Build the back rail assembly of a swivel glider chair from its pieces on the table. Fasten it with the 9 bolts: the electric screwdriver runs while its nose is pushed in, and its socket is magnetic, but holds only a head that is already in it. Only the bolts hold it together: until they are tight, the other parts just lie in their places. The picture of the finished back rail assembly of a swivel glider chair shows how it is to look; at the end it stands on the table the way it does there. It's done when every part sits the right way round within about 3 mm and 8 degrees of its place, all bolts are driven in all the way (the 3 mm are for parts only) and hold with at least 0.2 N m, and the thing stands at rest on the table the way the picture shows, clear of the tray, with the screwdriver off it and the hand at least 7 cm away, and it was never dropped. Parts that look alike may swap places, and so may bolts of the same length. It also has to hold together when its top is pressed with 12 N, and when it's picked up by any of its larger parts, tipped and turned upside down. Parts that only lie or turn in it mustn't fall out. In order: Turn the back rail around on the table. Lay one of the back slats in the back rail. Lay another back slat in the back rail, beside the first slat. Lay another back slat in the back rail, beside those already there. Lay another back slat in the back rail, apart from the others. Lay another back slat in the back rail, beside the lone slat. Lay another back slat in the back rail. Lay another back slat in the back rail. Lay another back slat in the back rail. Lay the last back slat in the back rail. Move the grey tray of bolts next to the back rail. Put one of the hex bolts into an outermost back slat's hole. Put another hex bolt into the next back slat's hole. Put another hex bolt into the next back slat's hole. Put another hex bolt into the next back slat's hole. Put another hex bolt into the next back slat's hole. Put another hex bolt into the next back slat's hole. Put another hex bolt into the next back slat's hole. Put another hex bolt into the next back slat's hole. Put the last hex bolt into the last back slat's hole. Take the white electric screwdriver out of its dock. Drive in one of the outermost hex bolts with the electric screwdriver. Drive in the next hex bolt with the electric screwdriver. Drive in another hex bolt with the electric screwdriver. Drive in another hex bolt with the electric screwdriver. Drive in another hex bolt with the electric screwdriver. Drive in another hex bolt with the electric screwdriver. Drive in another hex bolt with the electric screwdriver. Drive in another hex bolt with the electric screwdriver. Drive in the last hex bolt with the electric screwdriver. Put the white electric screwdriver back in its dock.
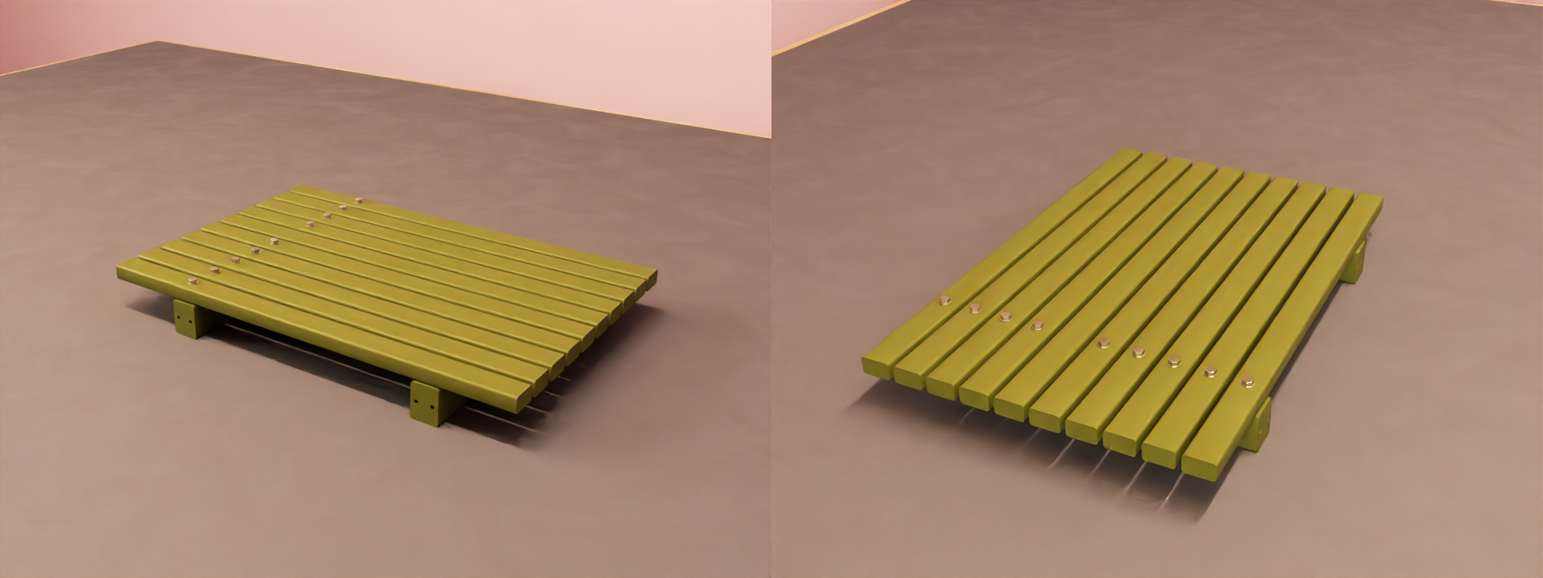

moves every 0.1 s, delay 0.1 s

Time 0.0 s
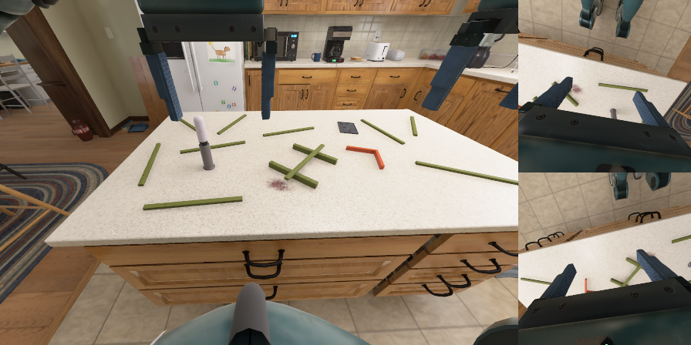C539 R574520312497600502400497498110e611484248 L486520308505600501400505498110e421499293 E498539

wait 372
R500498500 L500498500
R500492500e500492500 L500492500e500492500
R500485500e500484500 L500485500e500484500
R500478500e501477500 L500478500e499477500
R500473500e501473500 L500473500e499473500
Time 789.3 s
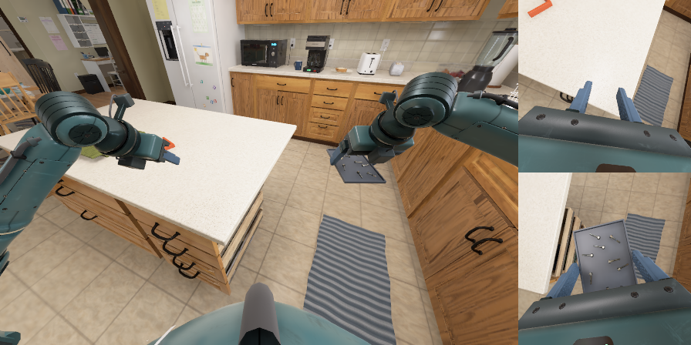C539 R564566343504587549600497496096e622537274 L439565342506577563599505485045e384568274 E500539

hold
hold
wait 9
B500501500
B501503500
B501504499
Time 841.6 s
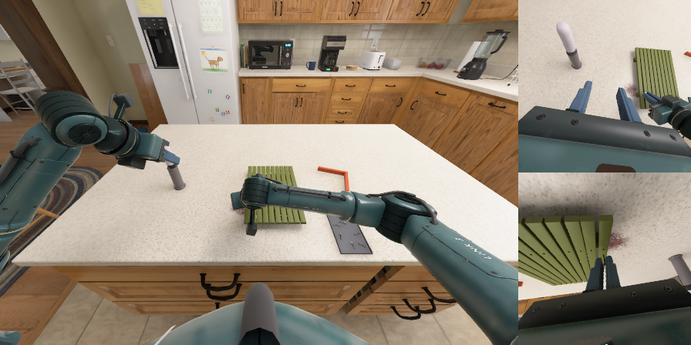C539 R487613349481580558404497473006e572569301 L439565342506577563599505485045e384568274 E500539

R500502500
R500502500
R500503500
hold
R500501500
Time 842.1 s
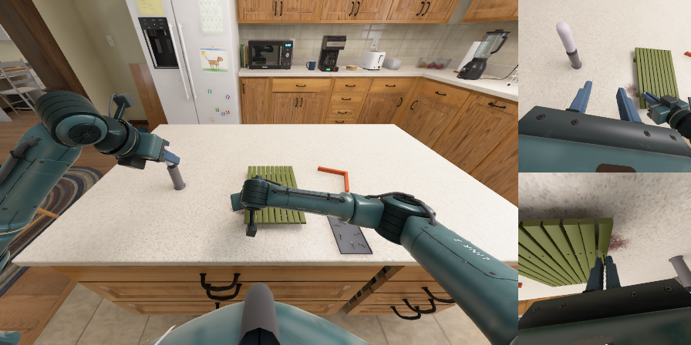C539 R487614349481580558404497473006e571570301 L439565342506577563599505485045e384568274 E500539

hold
R500501500
hold
hold
R500501500
hold
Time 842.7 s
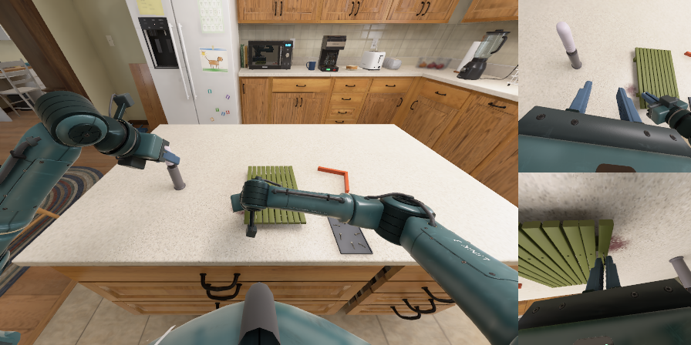C539 R487615349481580558404497473006e571570301 L439565342506577563599505485045e384568274 E500539

hold
hold
hold
hold
hold
hold
R500501500
hold
hold
hold
R500501500
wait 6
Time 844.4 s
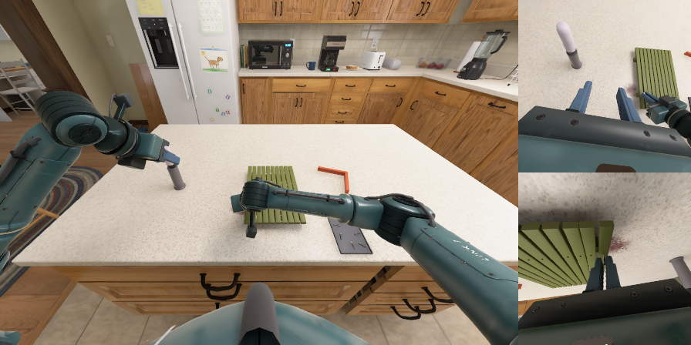C539 R487615349481579558404497473006e571571301 L439565342506577563599505485045e384568274 E500539

Re496525487
hold
R501502499
hold
hold
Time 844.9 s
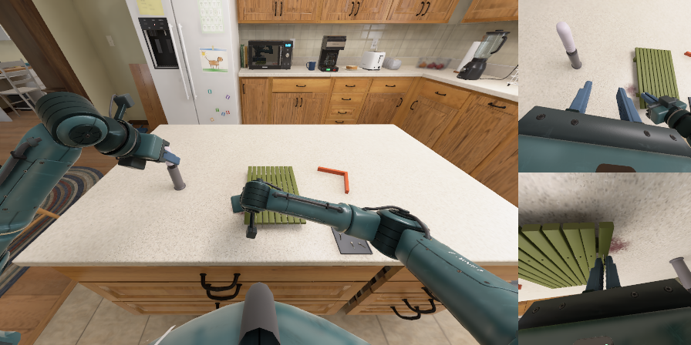C539 R487616349481580558404497473006e570577297 L439565342506577563599505485045e384568274 E500539

hold
hold
R500501500
hold
hold
R500501500
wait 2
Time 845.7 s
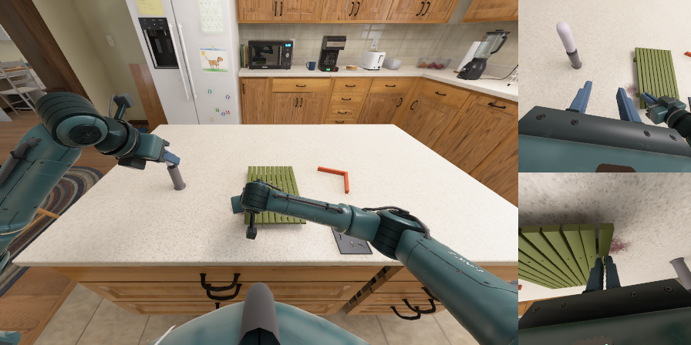C539 R487616349481580558404497473006e570578297 L439565342506577563599505485045e384568274 E500539

hold
hold
hold
Re493526485
hold
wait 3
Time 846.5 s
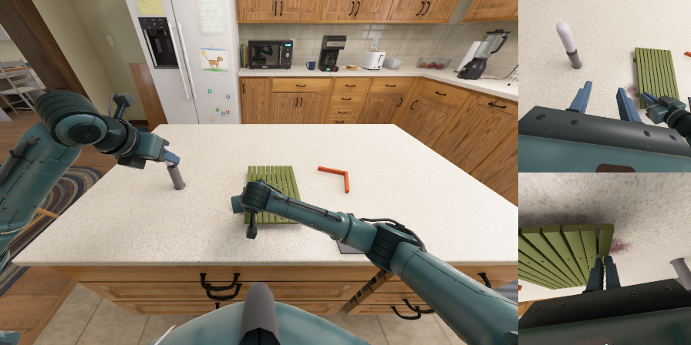C539 R487616349481580557404497473006e568584293 L439565342506577563599505485045e384568274 E500539

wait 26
R501499500
R501498500500500500504
hold
hold
R500499500
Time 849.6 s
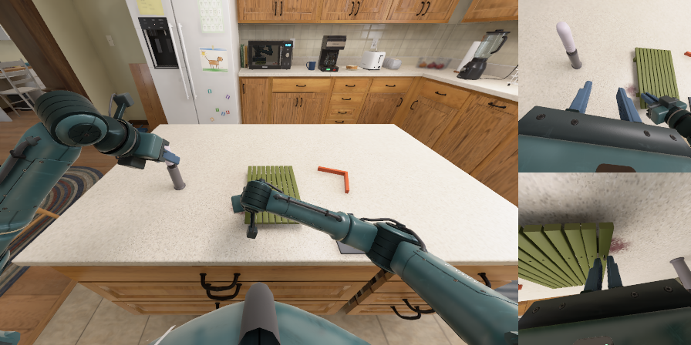C539 R488616349481580558404497473010e569584293 L439565342506577563599505485045e384568274 E500539

R500497500
R500494499
R500491498
R501485497
R502480496
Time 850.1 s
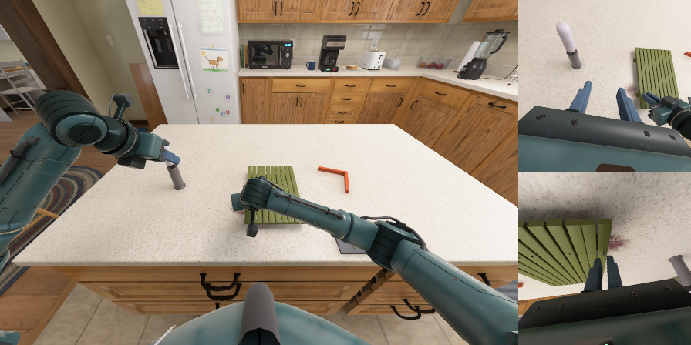C539 R488612348481580558404497473010e569583294 L439565342506577563599505485045e384568274 E500539

R504477495498500500500
R509477493496501500505
R519480490492501499500
R529484487487501497507
R539492485483502496500
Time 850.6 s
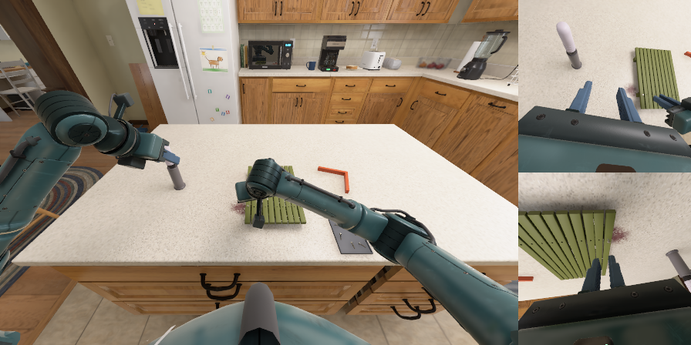C539 R494601344482584551403495474019e571579296 L439565342506577563599505485045e384568274 E500539

R546498483480502496500e527490498
R551502482477503496500e536480499
R553502482477503496500e540471499
R552505482477503495500e540468497
R552507482476502495500e536468495
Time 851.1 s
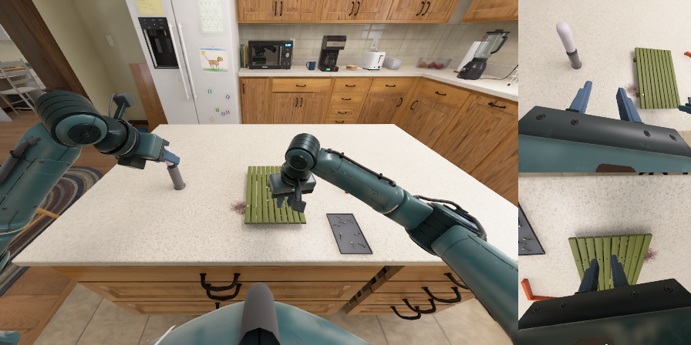C539 R519601334490598516402494481022e587571295 L439565342506577563599505485045e384568274 E500539

R551508483476502496500e533470492
R551509483477503496500e528474490
R550511482477503495500e523479490
R549513483478503495500e518481492
R548514484478503496500e514485493
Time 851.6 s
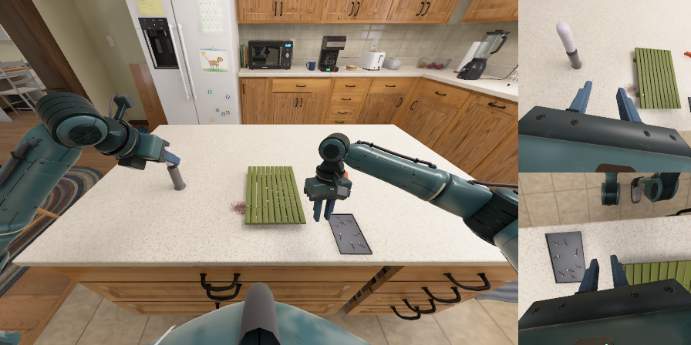C539 R546606324498597474401495487022e603557291 L439565342506577563599505485045e384568274 E500539

R546514485479502496500e510487495
R541517486481502496500e505490498
R535518489484502497500
R524517493489501498500
R515516496493501498500
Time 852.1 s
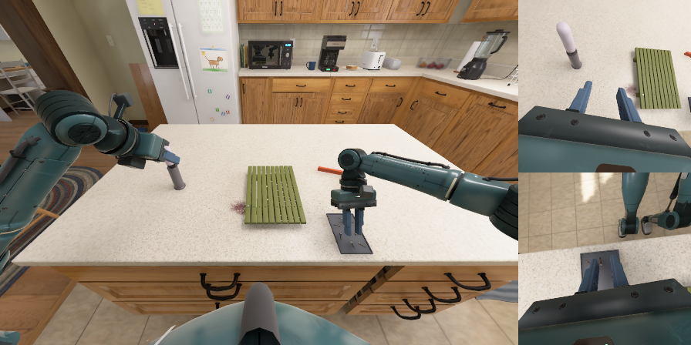C539 R568614317501582443400497493022e608551289 L439565342506577563599505485045e384568274 E500539

R506513498
R502510499
R500505500
hold
hold
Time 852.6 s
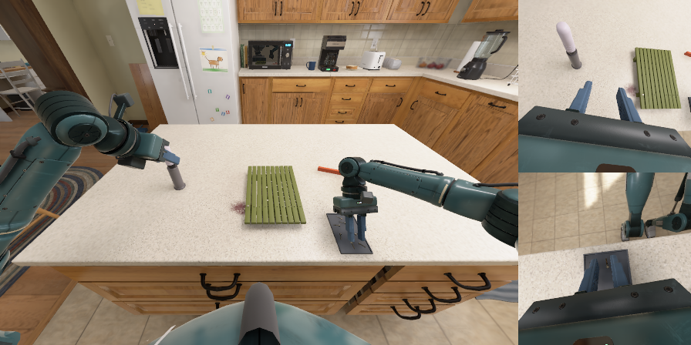C539 R571620316502580440400498494022e607554289 L439565342506577563599505485045e384568274 E500539

hold
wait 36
R500501500500500500497
R499503501500500500507e498498502
R499504501500499500495
R499505500
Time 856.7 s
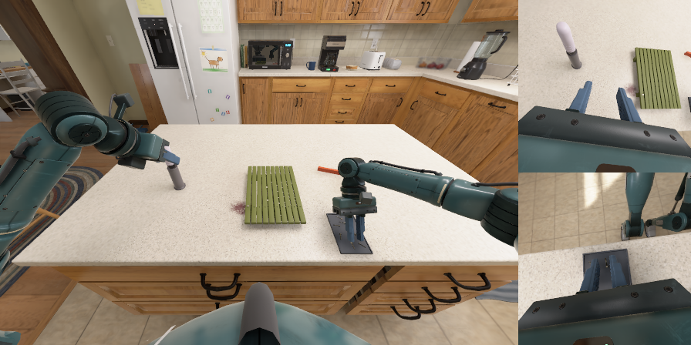C539 R570620316503580440400498493019e607554289 L439565342506577563599505485045e384568274 E500539

R499506500500500500496
R499506500
R499506500
R500506500
R501505501
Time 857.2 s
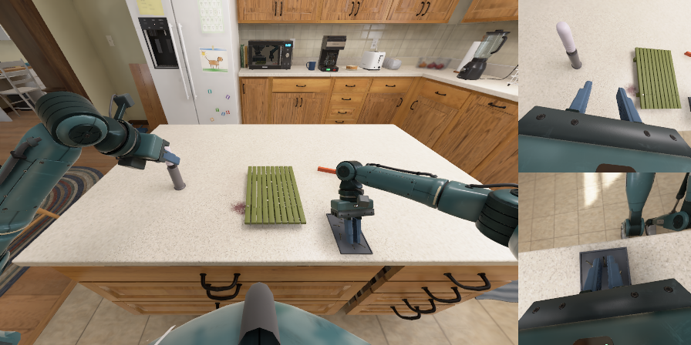C539 R570623316503580440400498493012e606555289 L439565342506577563599505485045e384568274 E500539

R501505501
R500505500
R500505500
R500504501
R500504501
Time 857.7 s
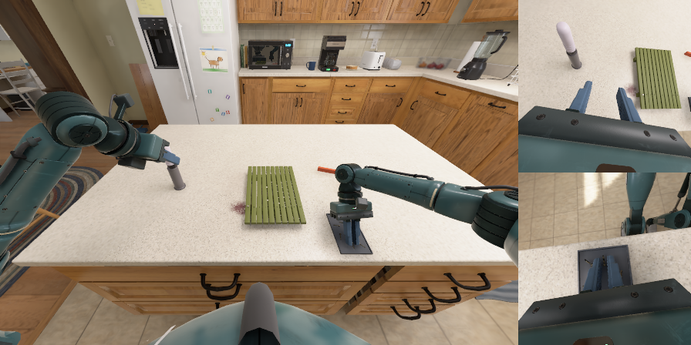C539 R570626316503580440400498493012e605556290 L439565342506577563599505485045e384568274 E500539

R500500500
hold
hold
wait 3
R500500500500500500496
hold
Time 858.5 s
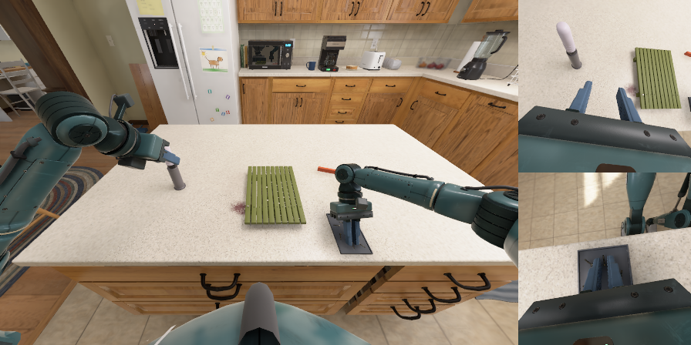C539 R570626316503580440400498493012e605557290 L439565342506577563599505485045e384568274 E500539

hold
R500500500500500500497
hold
hold
hold
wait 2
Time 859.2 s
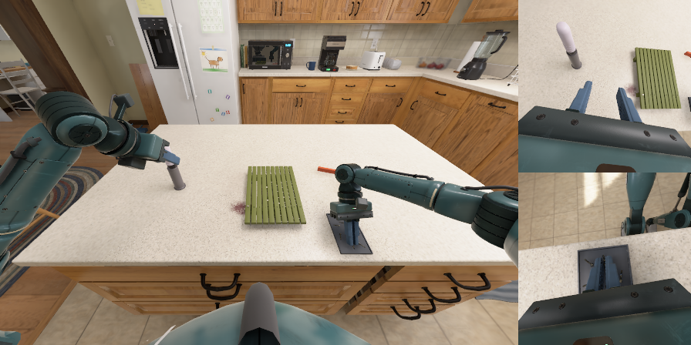C539 R570626316503580440400498493006e605557290 L439565342506577563599505485045e384568274 E500539

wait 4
R500498500
R500494501
R499489501
R497482501501500500500
R493478502504500501500
R484476506508499502500
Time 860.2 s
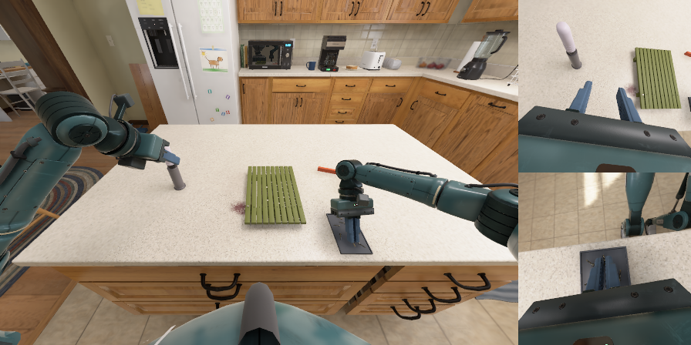C539 R569620317503581441400498493006e607554289 L439565342506577563599505485045e384568274 E500539

R473477510512498502500
R463481514517498503500
R457485517520498504500
R453488519522498505500e492491508
R451489520523497505500
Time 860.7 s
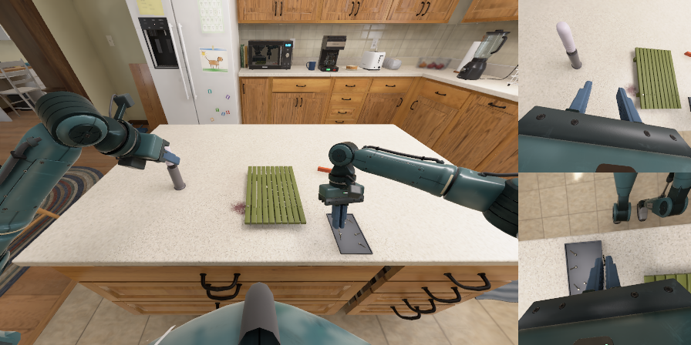C539 R554611323500593463401496489006e606550291 L439565342506577563599505485045e384568274 E500539

R451490520524497505500
R451492520524497505500
R451494520524498505500
R450496520524498505500
R449498521524497505500e476501514
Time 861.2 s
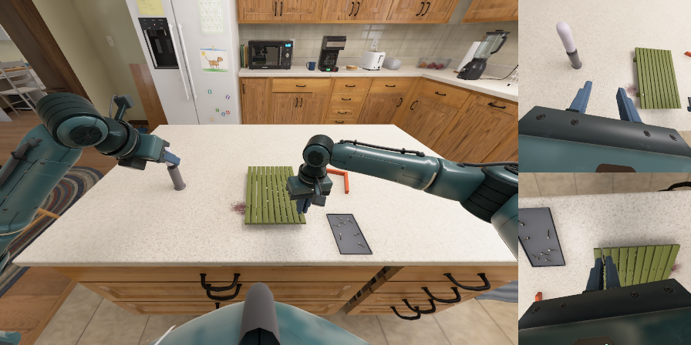C539 R528606334493600506402494482006e598548296 L439565342506577563599505485045e384568274 E500539

R450500520524497504500
R451501520524497504500
R455503518521498505500
R463508515518498504500
R474513511513498502500
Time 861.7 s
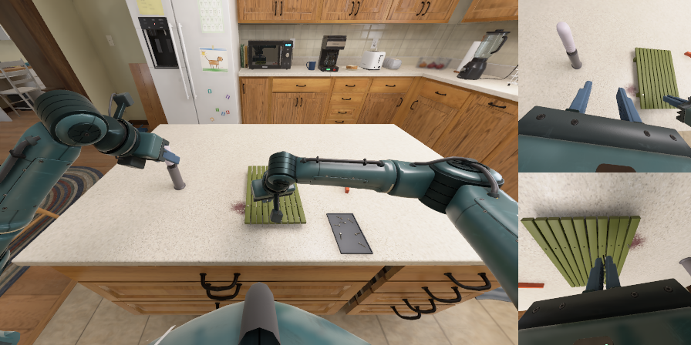C539 R501605345484587546403495475006e584550303 L439565342506577563599505485045e385568274 E500539

R485516507508499501500
R493516504504500501500e494507500
R499513501
R501508500
R501505500
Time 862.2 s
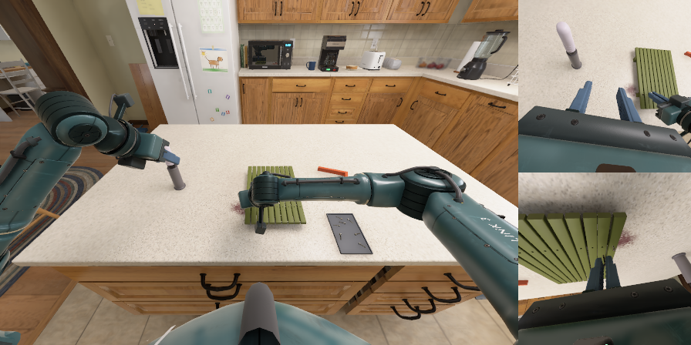C539 R493612349481580557404496473006e577556304 L439565342506577563599505485045e384568274 E500539

hold
hold
hold
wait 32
R500502499501500502500
R499503499
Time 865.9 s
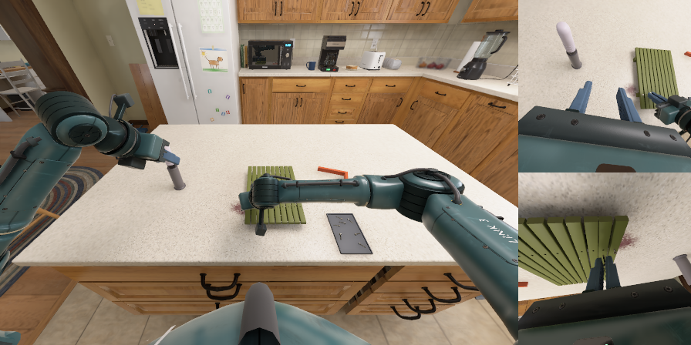C539 R493613349481580557404496473006e577556304 L439565342506577563599505485045e384568274 E500539

hold
R500502500
R500503500
hold
R500501500
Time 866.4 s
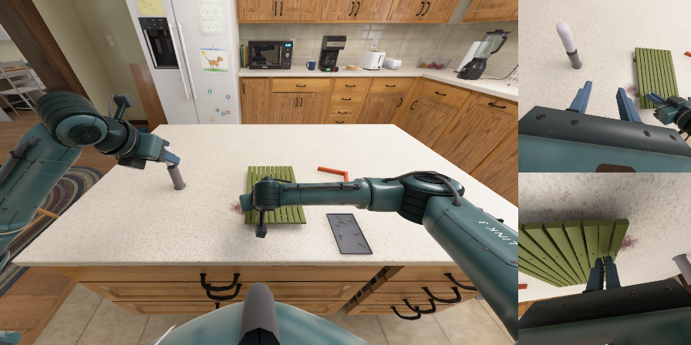C539 R493614349479579558404495473006e578557304 L439565342506577563599505485045e384568274 E500539

R500501500
hold
R500501500
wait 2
R500501500
hold
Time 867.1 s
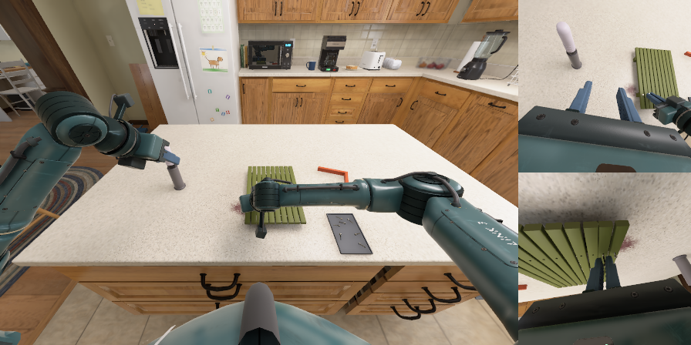C539 R493615349479579558404495473006e578558304 L439565342506577563599505485045e384568274 E500539

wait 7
R500501500
hold
hold
hold
R500501500
hold
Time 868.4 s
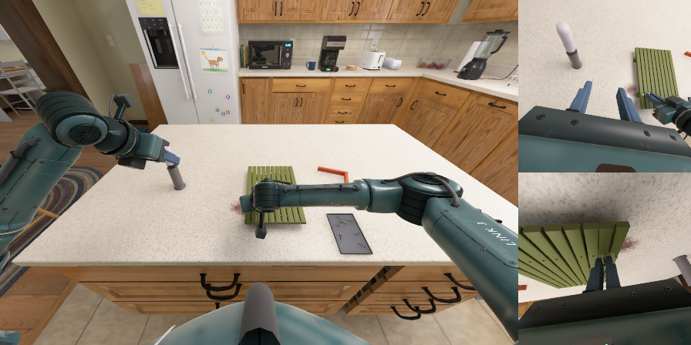C539 R493615349479579558404495473006e578558304 L439565342506577563599505485045e384568274 E500539

R500501500
hold
hold
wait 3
Re501532489
hold
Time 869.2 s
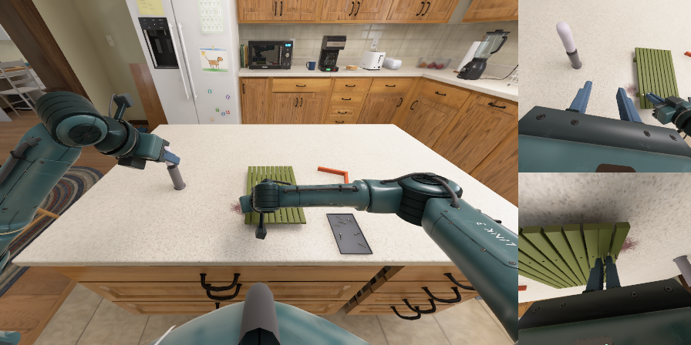C539 R493615349479579558404495472006e578558304 L439565342506577563599505485045e384568274 E500539

R502503499
R501502500
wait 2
R500500499
R500501499
hold
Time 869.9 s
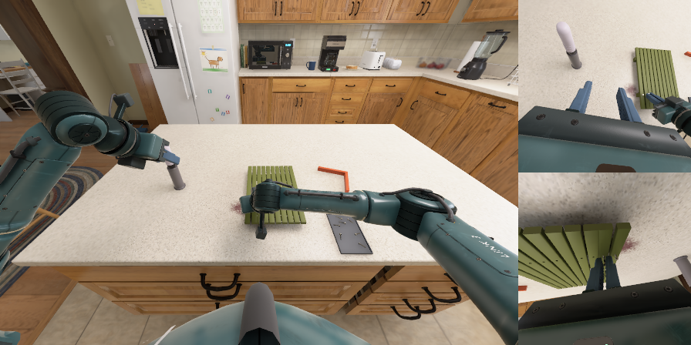C539 R493616349479579558404495473006e578566301 L439565342506577563599505485045e384568274 E500539

hold
hold
R500501499
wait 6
R499499500
R498499499
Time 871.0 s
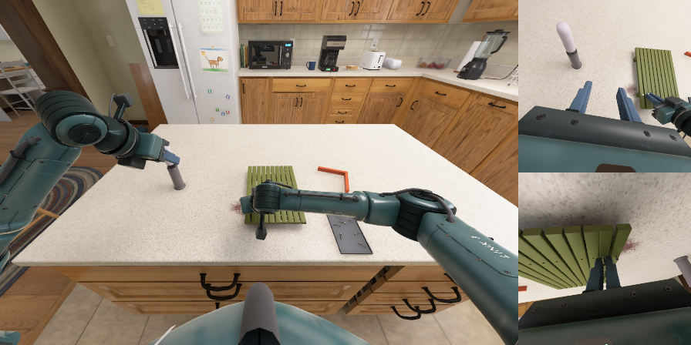C539 R493616349479579558404495473006e578567300 L439565342506577563599505485045e384568274 E500539

hold
R499499499
hold
hold
hold
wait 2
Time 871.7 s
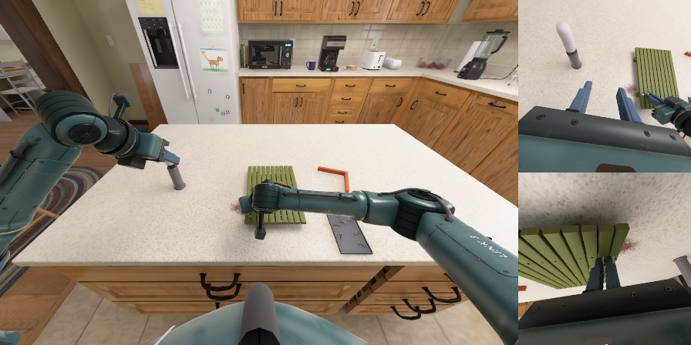C539 R493616349480579558404495473006e578567301 L439565342506577563599505485045e384568274 E500539

hold
hold
hold
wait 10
R500499499
R500499499499500500504
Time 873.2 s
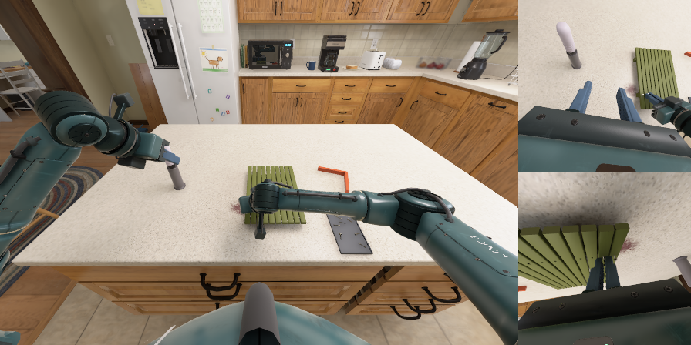C539 R493616349480579558404495473006e578567301 L439565342506577563599505485045e384568274 E500539

R500498499
hold
R500498501
R500497500
R500494499
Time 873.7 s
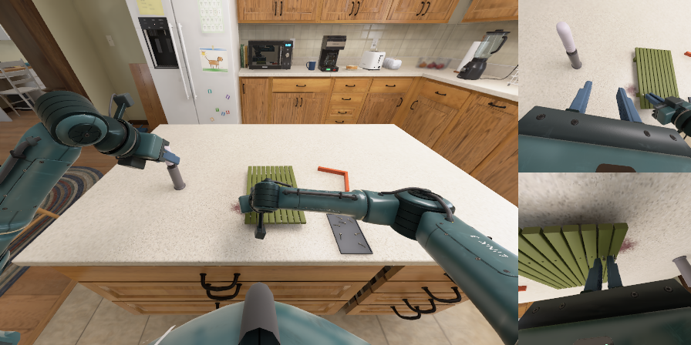C539 R492615348480579557404495473010e578566301 L439565342506577563599505485045e384568274 E500539

R500491498
R501485497
R502480496
R505477495499501500500
R509477494496502500507
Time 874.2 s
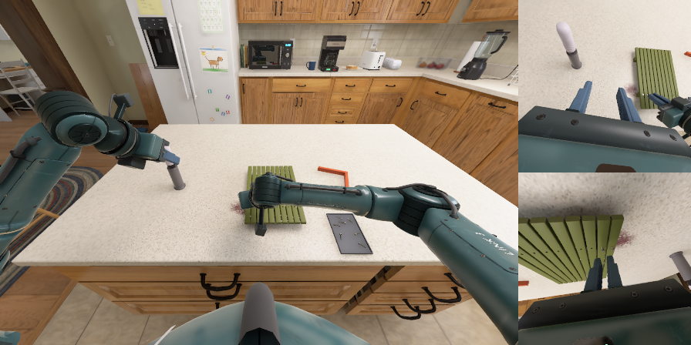C539 R493609347479579557404495473010e579564302 L439565342506577563599505485045e384568274 E500539

R518481492490503500500
R527486491485504499509e518486498
R536493488480506499500
R543498486476508499500
R548503485474508499500
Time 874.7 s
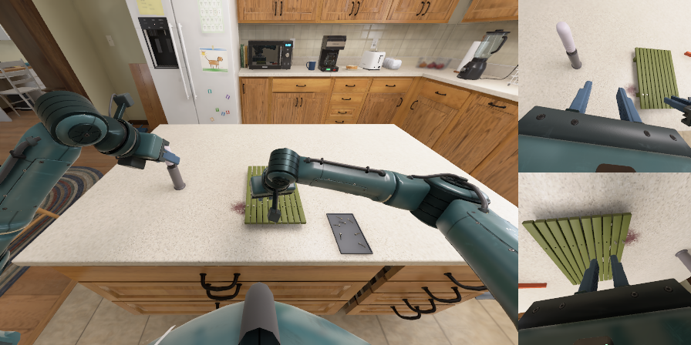C539 R507600341484592537402490483022e589557300 L439565342506577563599505485045e384568274 E500539

R549505485474508499500
R550508486473509499500
R549509488473509499500e519497489
R549511488473508499500
R548511488474508499500
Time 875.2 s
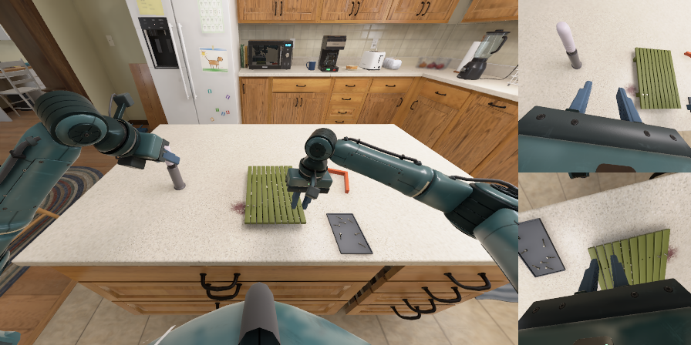C539 R530603334487599496401487502022e599557294 L439565342506577563599505485045e384568274 E500539

R547513487475508499500
R545515486475507499500e508503493
R541517486477506499500e505497497
R536518489481506499500e503494500
R528518493486505499500
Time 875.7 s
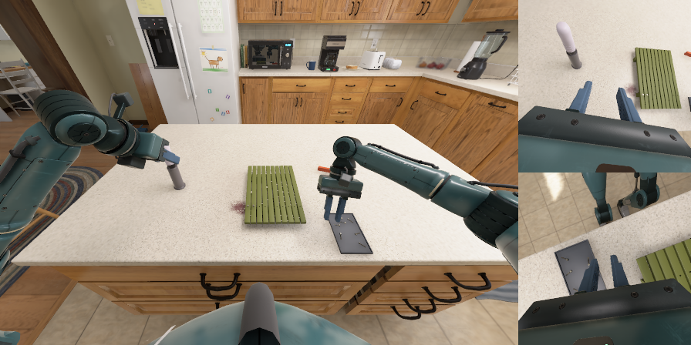C539 R555611327485587454402494520022e604557290 L439565342506577563599505485045e384568274 E500539

R518518495491503499500
R509516497495501499500
R504512499
R501506500
hold
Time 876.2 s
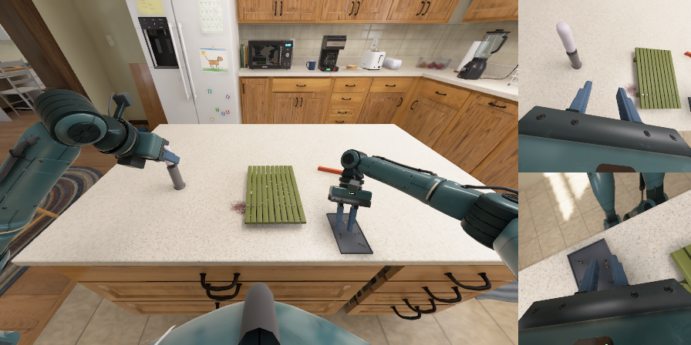C539 R564619324483579441403498526022e603559290 L439565342506577563599505485045e384568274 E500539

R499500500
hold
hold
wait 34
R500501500500500500496
R500502500
